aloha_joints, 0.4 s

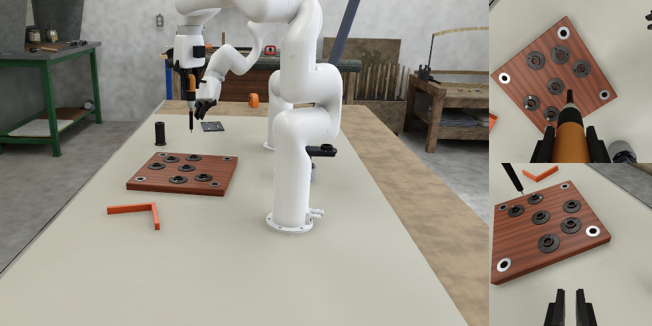R joints 11 -26 -29 162 48 50 68, 374 -279 150, 23 70 -68, 89 -43 -14, 11. L joints 61 3 -11 100 1 77 9, 375 -48 310, 0 0 -100, -65 -76 1, 31. Camera 164 1414 565, 2 -94 -34, -100 -3 2
[1.067, 0.048, -0.198, 1.751, 0.014, 1.345, 0.154, 0.35, 0.200, -0.449, -0.508, 2.826, 0.845, 0.874, 1.195, 0.12]

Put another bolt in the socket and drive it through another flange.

[1.099, -0.212, -0.291, 2.127, -0.055, 1.226, 0.122, 0.22, 0.032, -0.418, -0.408, 2.786, 0.584, 0.837, 1.513, 0.12]
